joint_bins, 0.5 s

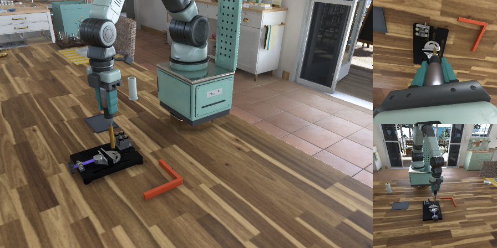R joints -12 30 8 114 -7 37 7, 410 112 217, 0 0 -100, -32 95 0, 34. Camera 705 935 613, -51 -71 -47, -81 58 1

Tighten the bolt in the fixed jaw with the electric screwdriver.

128 134 127 128 126 122 127 0
